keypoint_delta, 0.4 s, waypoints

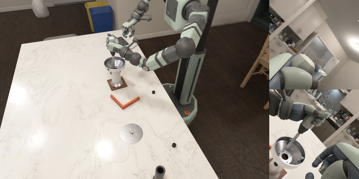R -44 570 1034, -9 97 -23, -85 -19 -48, 6, tips 14 26 90, 15 53 92, 6 37 62, -9 34 55. L -143 508 943, -34 -23 91, 91 17 38, 0, tips 31 -51 88, 17 -31 65, 5 -28 62, -7 -24 58. Base. Camera 1613, 0 70 71, 100 1 0

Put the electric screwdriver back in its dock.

R500500500496499498504501502t500500500i500501500m500500500r500500500 L501503498500502500500502500t497489494i500494478m500492481r500488482 B500500500
